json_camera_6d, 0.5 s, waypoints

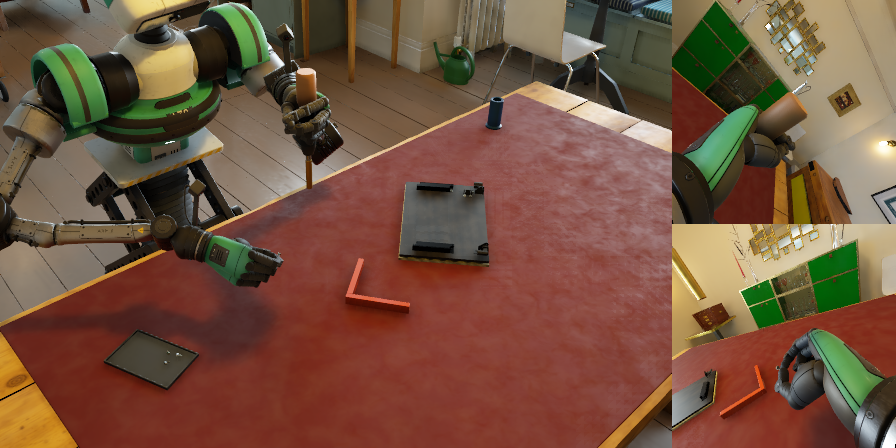R -107 71 1323, 82 18 55, 48 31 -82, 0, tips 18 38 106, 19 51 108, 7 44 70, -10 41 62, -21 40 57. L -76 -165 1133, -38 53 -76, -93 -21 32, 0, tips 14 -49 121, 23 -43 123, 5 -46 123, -9 -34 65, -21 -36 65. Base. Camera 1720, 0 -82 -58
{"right": {"position": [-0.107, 0.071, 1.323], "rotation": [0.316, -0.934, -0.169, 0.479, 0.311, -0.821], "gripper": 0.000, "thumb": [0.018, 0.038, 0.106], "index": [0.019, 0.051, 0.108], "middle": [0.007, 0.044, 0.070], "ring": [-0.010, 0.041, 0.062], "little": [-0.021, 0.040, 0.057]}, "left": {"position": [-0.076, -0.165, 1.133], "rotation": [-0.009, -0.825, -0.566, -0.925, -0.208, 0.317], "gripper": 0.000, "thumb": [0.014, -0.049, 0.121], "index": [0.023, -0.043, 0.123], "middle": [0.005, -0.046, 0.123], "ring": [-0.009, -0.034, 0.065], "little": [-0.021, -0.036, 0.065]}, "base": [0.000, 0.000, 0.000]}

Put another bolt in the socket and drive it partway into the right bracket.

{"right": {"position": [-0.079, 0.057, 1.331], "rotation": [0.164, -0.884, -0.438, 0.267, 0.467, -0.843], "gripper": 0.000, "thumb": [0.018, 0.040, 0.106], "index": [0.019, 0.050, 0.107], "middle": [0.007, 0.043, 0.071], "ring": [-0.010, 0.041, 0.062], "little": [-0.021, 0.040, 0.057]}, "left": {"position": [-0.083, -0.166, 1.121], "rotation": [-0.012, -0.820, -0.572, -0.927, -0.206, 0.314], "gripper": 0.000, "thumb": [0.009, -0.063, 0.114], "index": [0.017, -0.031, 0.116], "middle": [0.005, -0.034, 0.115], "ring": [-0.009, -0.037, 0.061], "little": [-0.021, -0.039, 0.059]}, "base": [0.000, 0.000, 0.000]}
